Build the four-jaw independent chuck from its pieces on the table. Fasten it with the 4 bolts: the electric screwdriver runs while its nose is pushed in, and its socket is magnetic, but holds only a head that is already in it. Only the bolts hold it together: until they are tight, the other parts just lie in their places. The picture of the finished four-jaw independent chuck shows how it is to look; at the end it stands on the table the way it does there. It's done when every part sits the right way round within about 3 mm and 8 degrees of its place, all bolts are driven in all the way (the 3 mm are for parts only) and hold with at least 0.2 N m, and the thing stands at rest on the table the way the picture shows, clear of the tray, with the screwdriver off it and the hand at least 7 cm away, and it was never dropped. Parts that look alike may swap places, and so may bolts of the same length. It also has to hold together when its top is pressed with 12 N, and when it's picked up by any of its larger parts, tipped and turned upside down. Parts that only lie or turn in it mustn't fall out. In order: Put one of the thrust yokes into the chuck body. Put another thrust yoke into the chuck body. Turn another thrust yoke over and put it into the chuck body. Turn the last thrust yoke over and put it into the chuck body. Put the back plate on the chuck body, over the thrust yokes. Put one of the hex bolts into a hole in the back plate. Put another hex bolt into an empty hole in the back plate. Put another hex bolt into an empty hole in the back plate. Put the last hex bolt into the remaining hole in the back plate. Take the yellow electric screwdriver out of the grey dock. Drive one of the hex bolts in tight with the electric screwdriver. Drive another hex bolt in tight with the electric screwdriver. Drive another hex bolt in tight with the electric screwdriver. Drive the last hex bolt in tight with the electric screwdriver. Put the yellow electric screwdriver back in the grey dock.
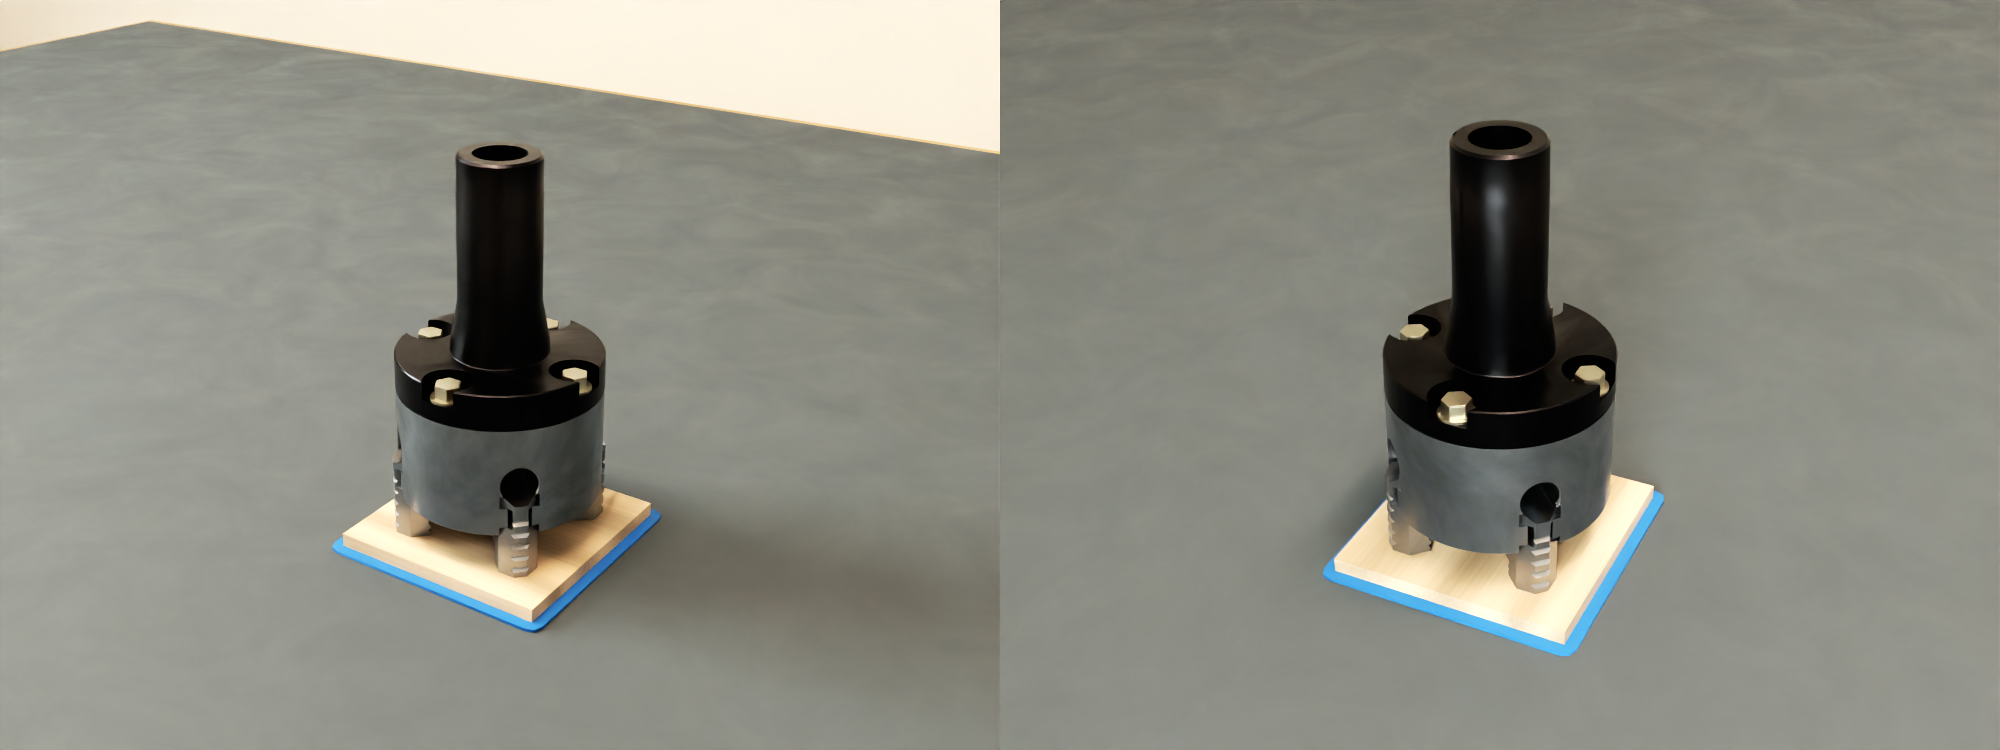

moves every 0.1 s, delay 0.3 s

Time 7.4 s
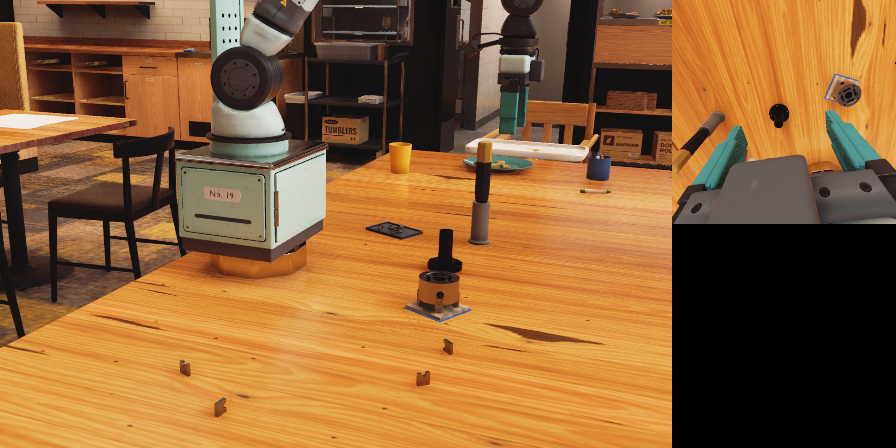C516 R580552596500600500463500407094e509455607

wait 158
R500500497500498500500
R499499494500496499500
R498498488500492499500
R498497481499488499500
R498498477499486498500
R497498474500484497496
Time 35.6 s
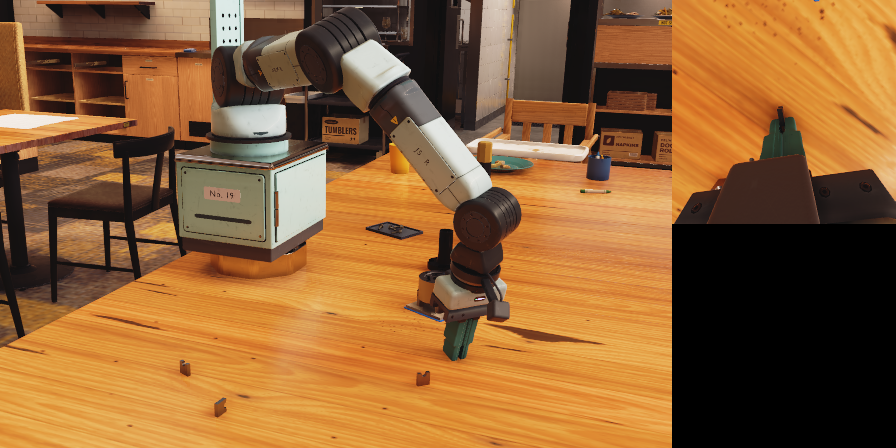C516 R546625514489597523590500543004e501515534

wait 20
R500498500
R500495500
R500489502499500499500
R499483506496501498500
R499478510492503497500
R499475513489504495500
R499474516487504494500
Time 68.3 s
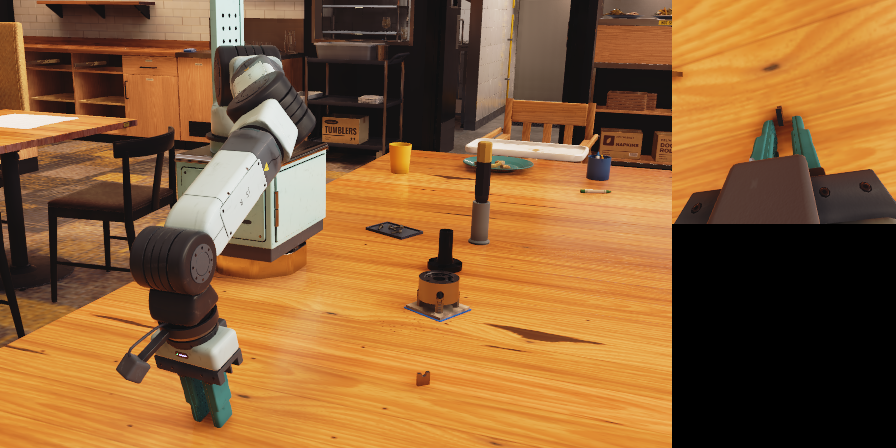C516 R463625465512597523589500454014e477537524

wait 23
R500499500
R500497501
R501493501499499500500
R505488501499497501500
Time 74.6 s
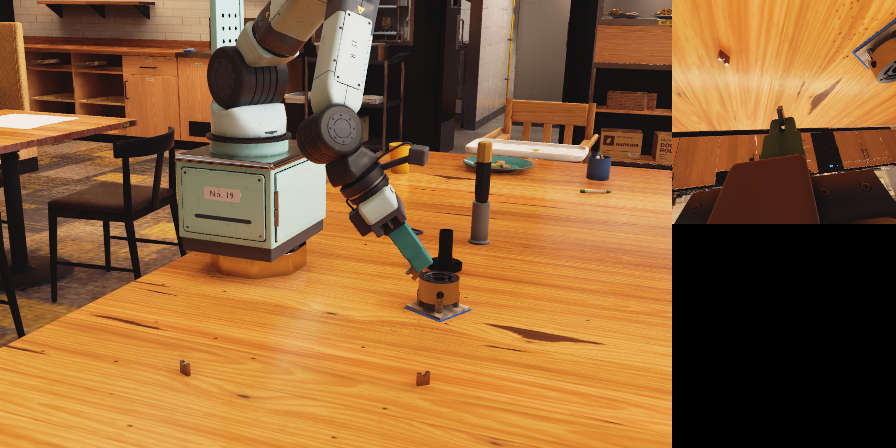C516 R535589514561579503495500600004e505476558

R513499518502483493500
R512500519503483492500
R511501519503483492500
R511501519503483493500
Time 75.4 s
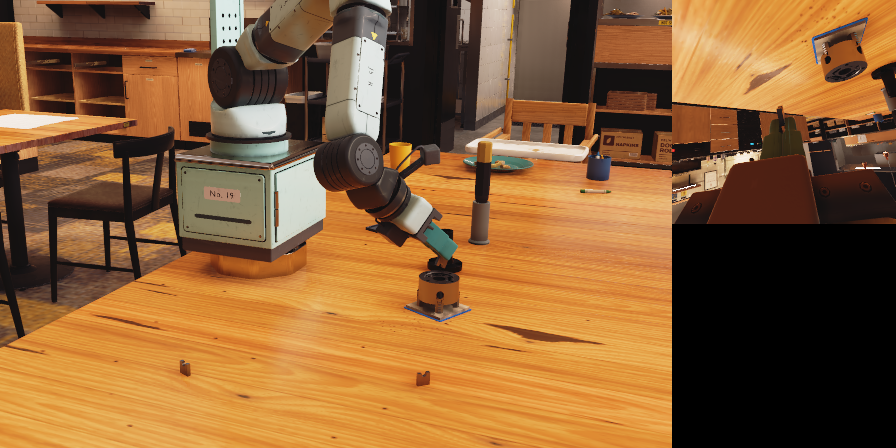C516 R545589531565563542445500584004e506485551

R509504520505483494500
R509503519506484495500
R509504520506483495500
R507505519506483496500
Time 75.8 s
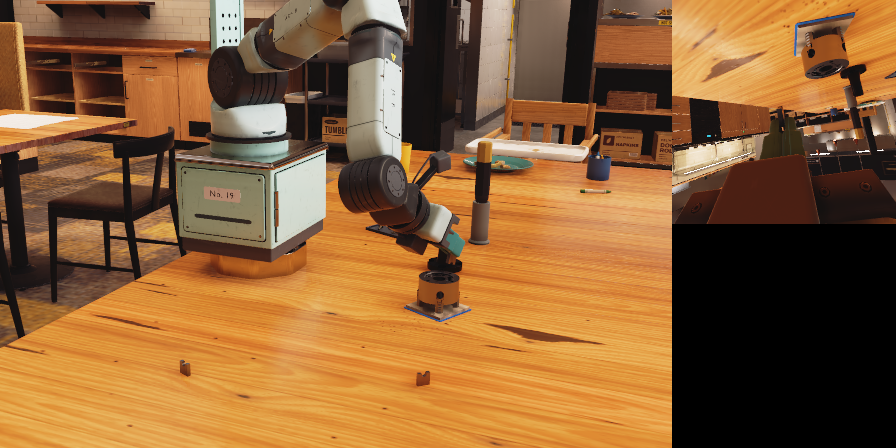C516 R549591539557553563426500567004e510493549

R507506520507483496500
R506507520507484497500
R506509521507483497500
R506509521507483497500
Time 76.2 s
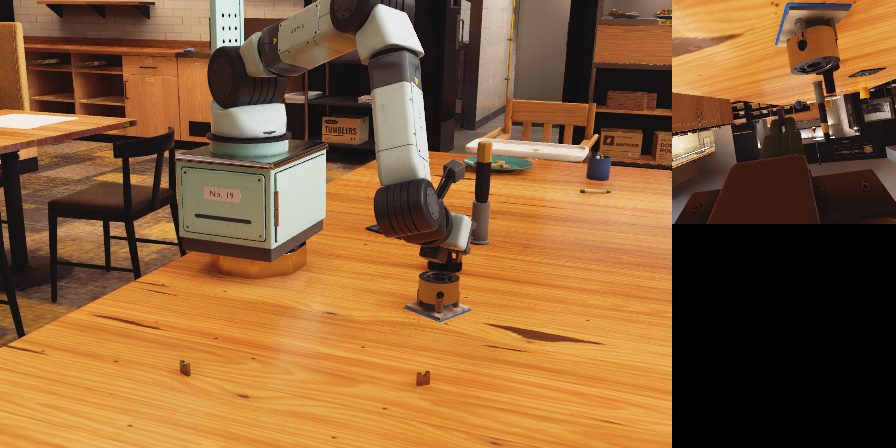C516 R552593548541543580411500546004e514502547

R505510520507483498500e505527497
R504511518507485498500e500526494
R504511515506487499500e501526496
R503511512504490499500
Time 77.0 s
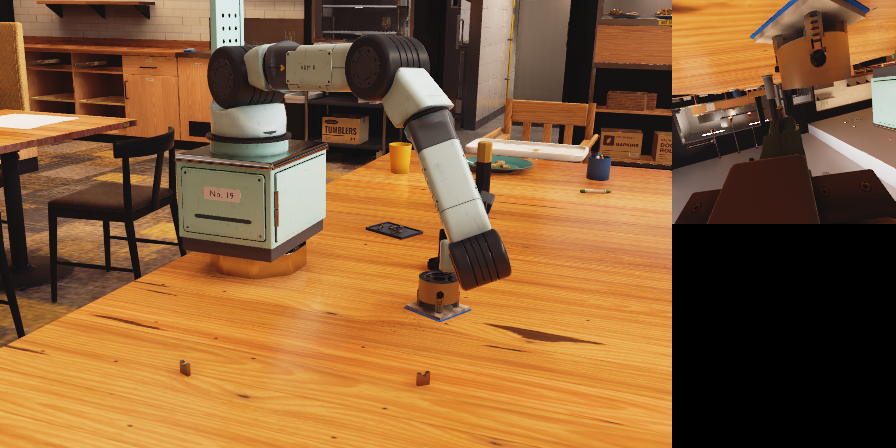C516 R556602563506526596400500506004e520523547

hold
hold
hold
hold
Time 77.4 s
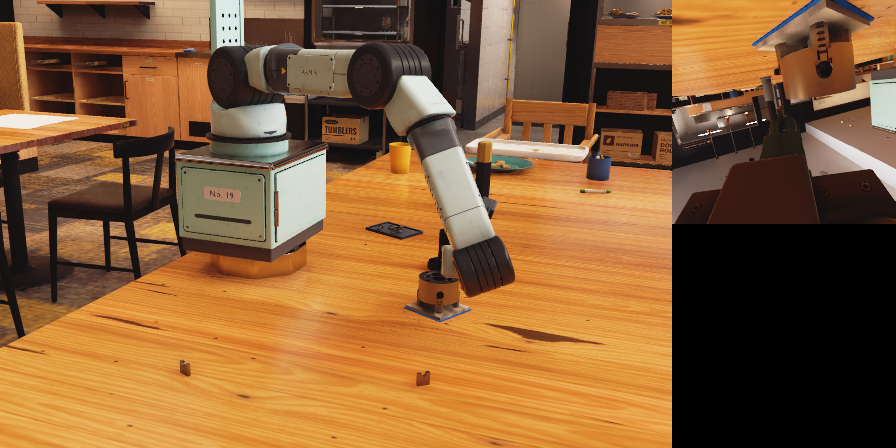C516 R556603563505526596400500506004e520525547

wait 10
R499500500500500501500
R497501500501500503500
R494502500501500506500
R491504501500500510500
R491504501500500511500
R492504500501500509500
R494503500501500506500
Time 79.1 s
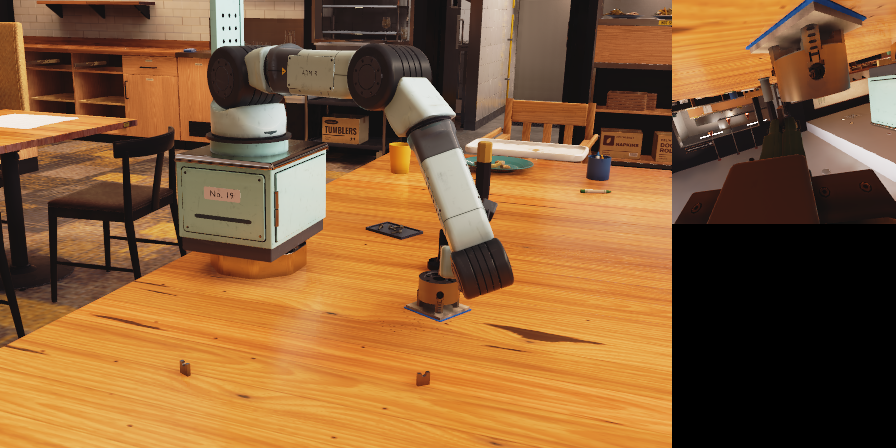C516 R554603563504526597400493506004e521525547

R497502500
R499502500
R500502500
hold
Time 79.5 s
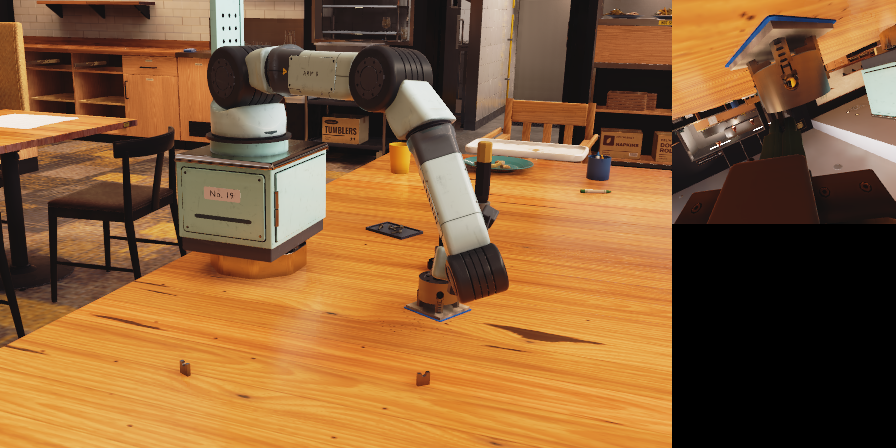C516 R551605563501525597402481506004e521526547

R501501499
hold
R502501500
hold
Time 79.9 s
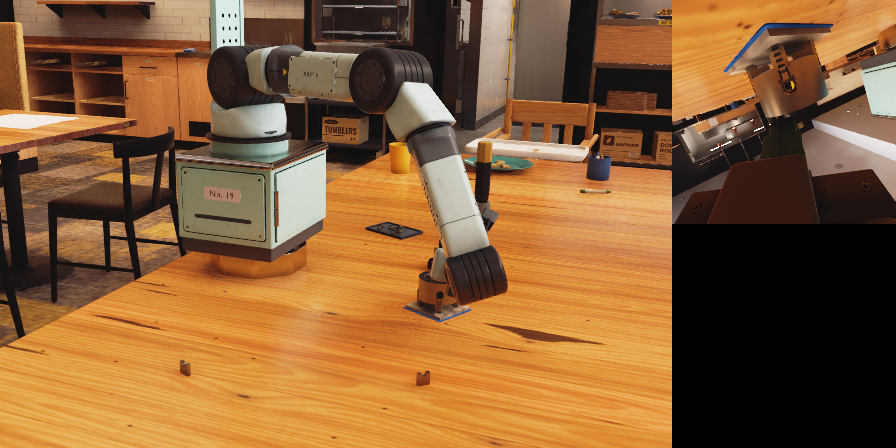C516 R551606563501525597402481506004e521527547

R502501500
R502501500499500498500
R500501499499500493500
R498501499499500488500
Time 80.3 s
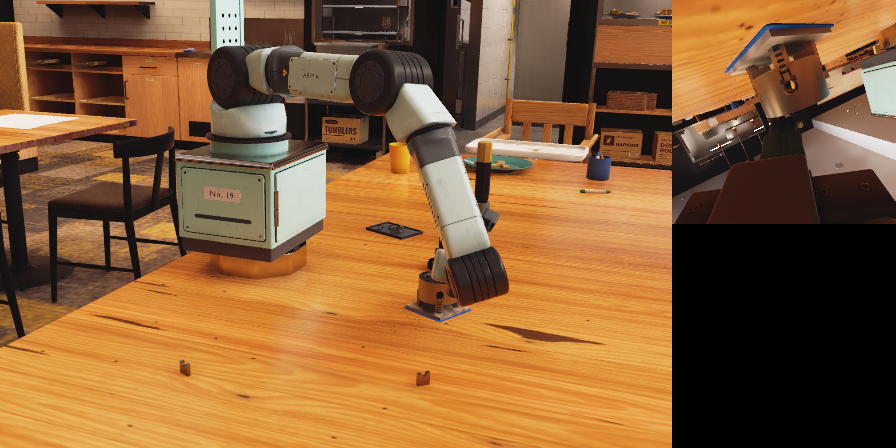C516 R551606563500525597402481505004e521528547

R497501499499501486500
R498500499498500489500
R499500499499500494500
hold
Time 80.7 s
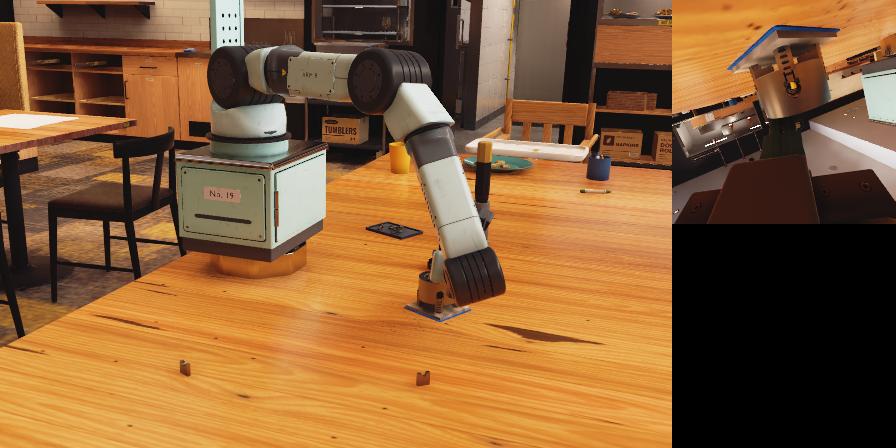C516 R551606563503525597400492505004e519526546

hold
hold
hold
hold
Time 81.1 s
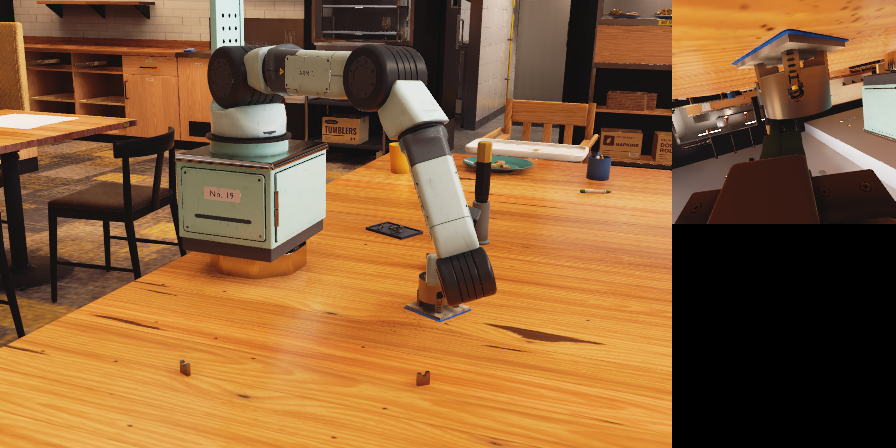C516 R550606563505525597400500506004e519525545

R501502500
R501503500
R500503500
R500503500499500500515
R500502500499500500513
R500500500500500500500
hold
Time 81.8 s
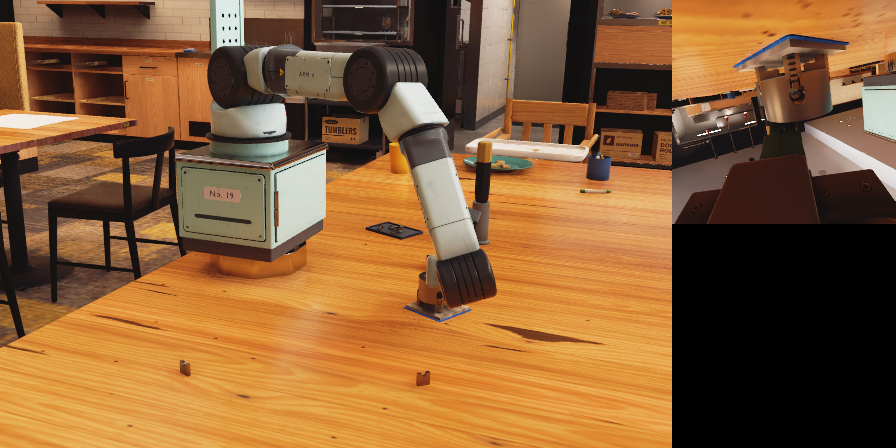C516 R550607563505525597400500506004e519526545

R500498500
R500495500
R502493500
R507496499
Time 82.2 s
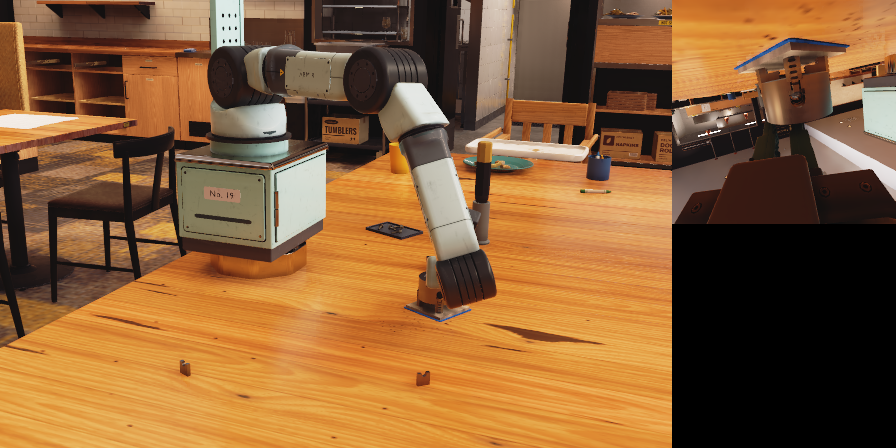C516 R550607563505526596400500506017e519526545

R509500499
R505504500
R501506500
R500507499
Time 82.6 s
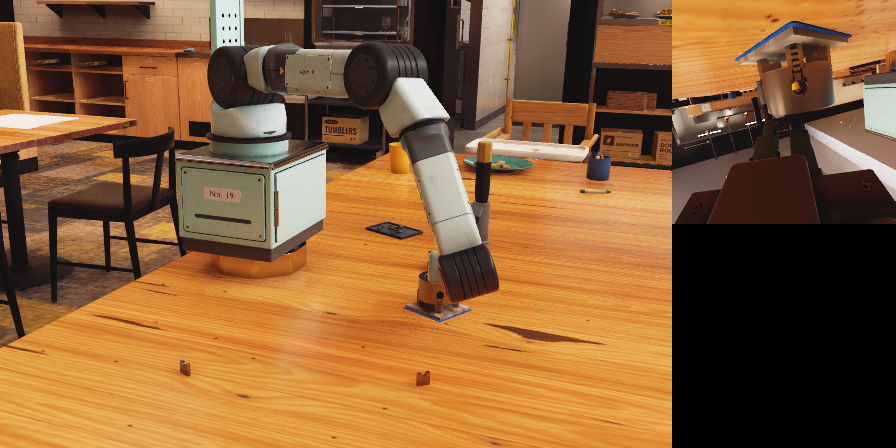C516 R552605563505526596400500505017e519526546

R500505500
hold
hold
R500498499
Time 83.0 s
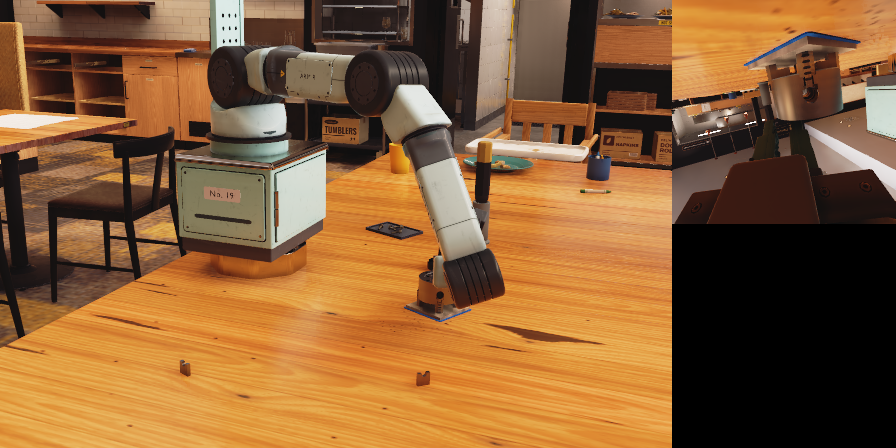C516 R553608563505526597400500505017e519528546

R499494498500500500505
R497489497
R495486495500500500513
R494485492
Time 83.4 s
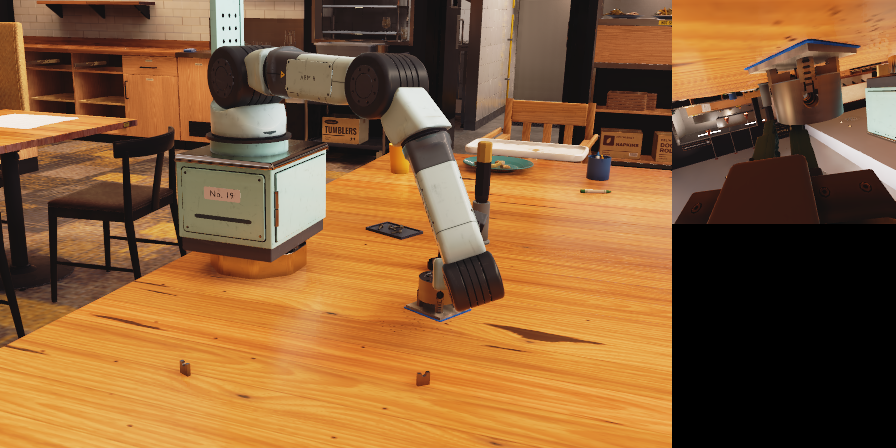C516 R553607563505526596400500506017e519527546

R494487492500500500503
R496491495
R498495497
R499498498
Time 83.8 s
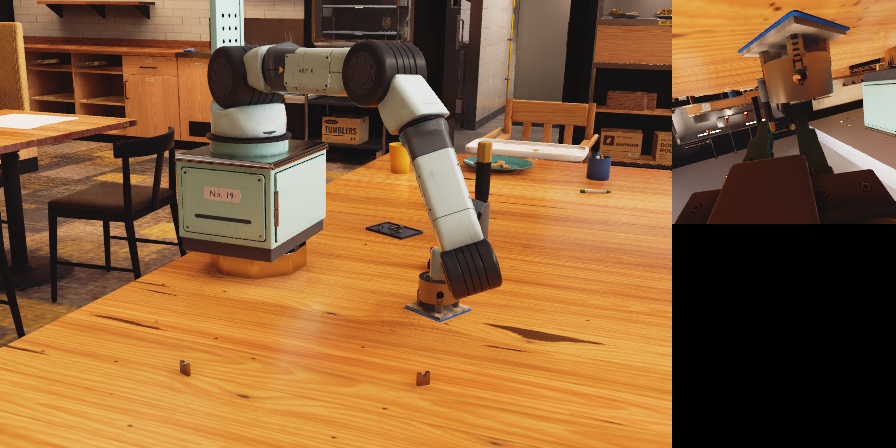C516 R550601560506526596400500506034e517522545

hold
hold
hold
hold
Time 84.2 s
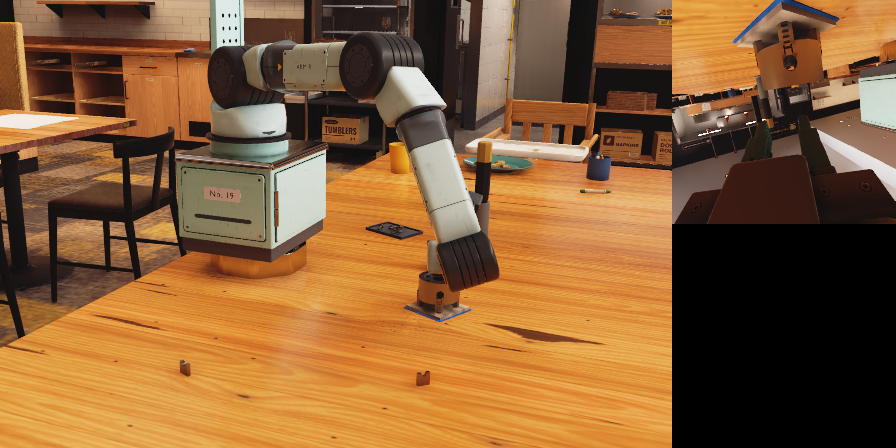C516 R550600559506526596400500506034e517521544

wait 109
R499499499499501500500
R499499498499503500500
R499499495497507500500
R498498493495511501500
R497496490494514501500
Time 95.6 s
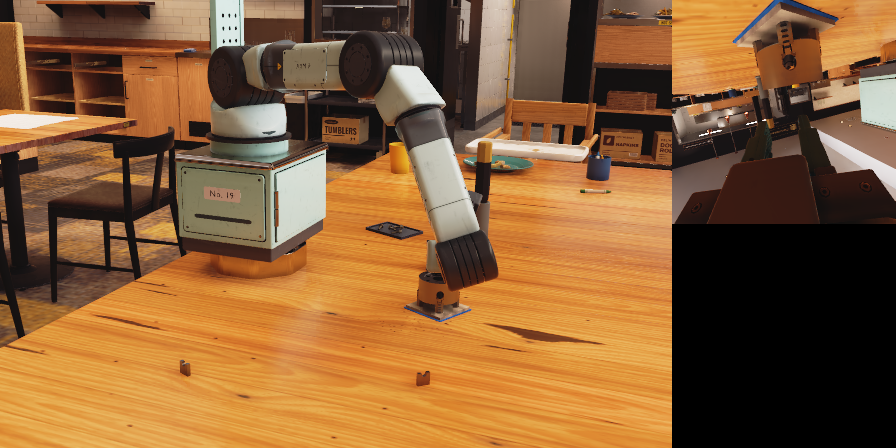C516 R550599558507527596400500508034e517520544

R497496489493516502500
R497497489493517502500
R497497488493517502500
R497497488494517503500
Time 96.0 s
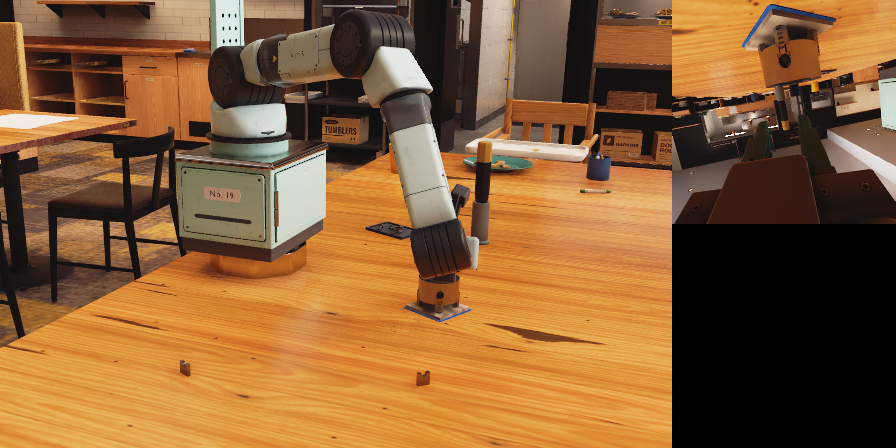C516 R549598554526535590404500527034e512510543

R497497489494516504500
R496498490494517504500
R496498490494517504500
R497499489494517505500
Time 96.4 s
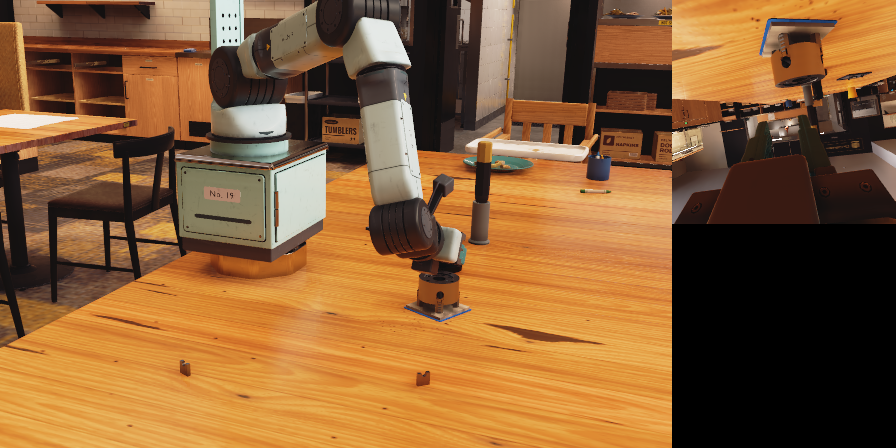C516 R547597549546545577414500551034e507500543

R498499489494516505500
R497499489495517505500
R497499489496517506500
R497500489496516506500
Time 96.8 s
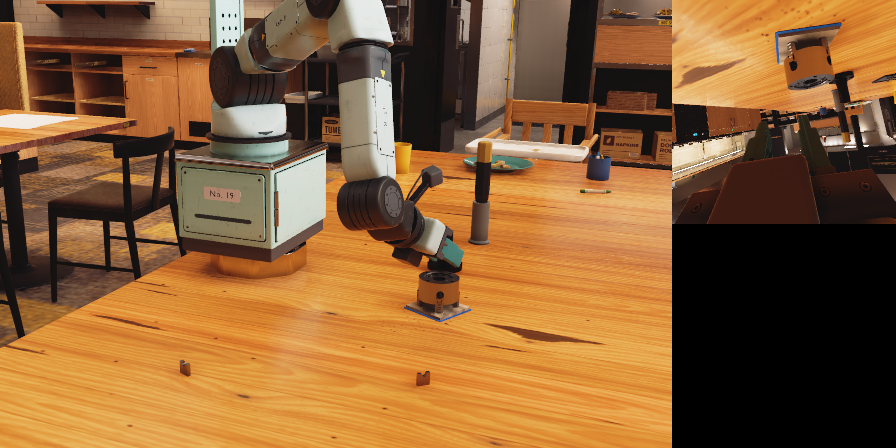C516 R546596545560555558430500572034e503491545

R497501489496516506500
R497501489496517507500
R497500489496517507500
R496500489497517507500e503487512
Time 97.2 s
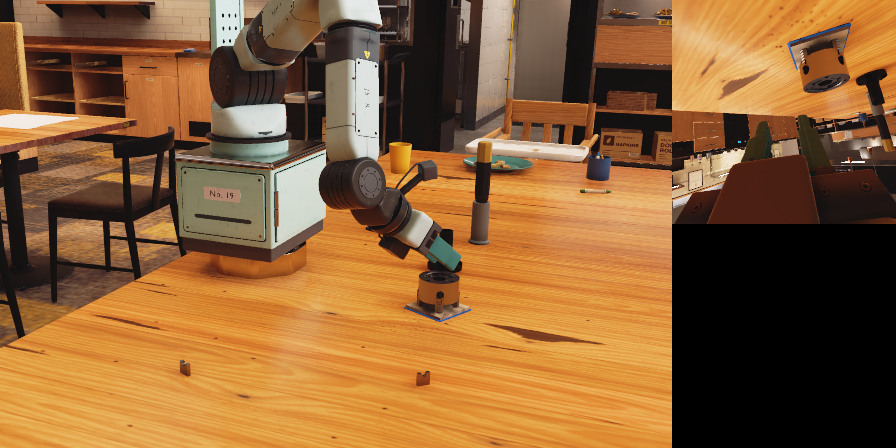C516 R545596540567563538451500587034e500484548

R496501489498517507500
R497501490498517507500
R497501489499517507500
R497502489499517507500
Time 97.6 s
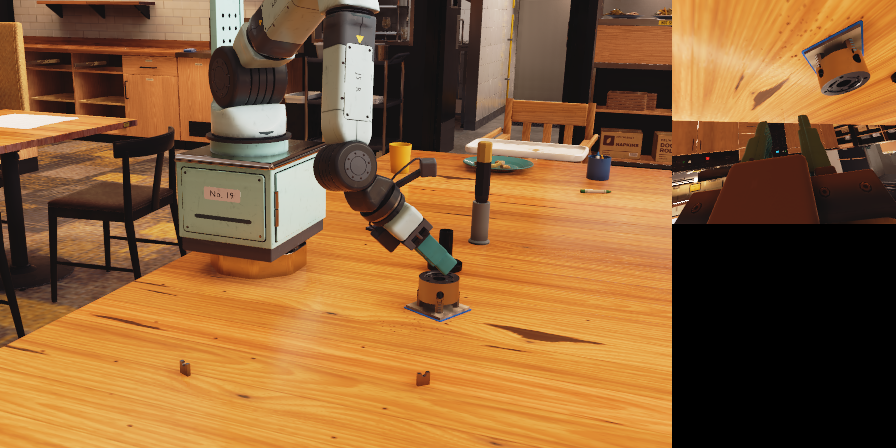C516 R543597535567572518475500597034e501478553

R497502489499516507500
R497502489500516507500
R497502489501517508500
R497502489501517508500
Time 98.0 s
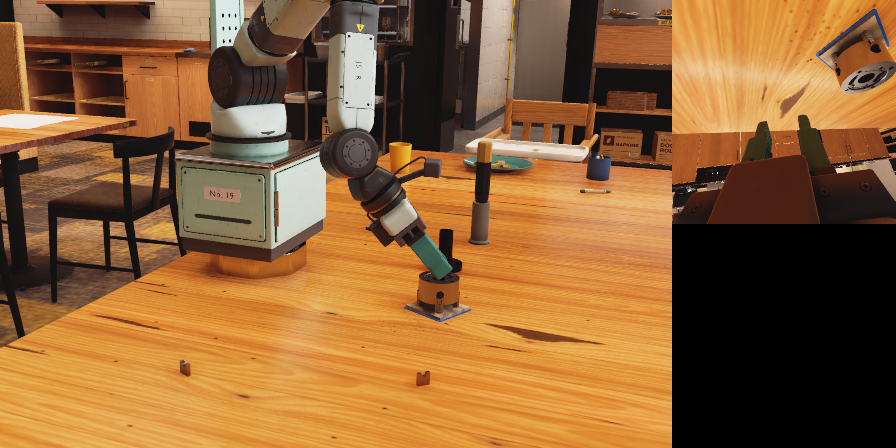C516 R542597530562579500500500600034e503474557

R498502489501517507500
R498502488501517507500
R497502489502517507500
R497502490503517507500
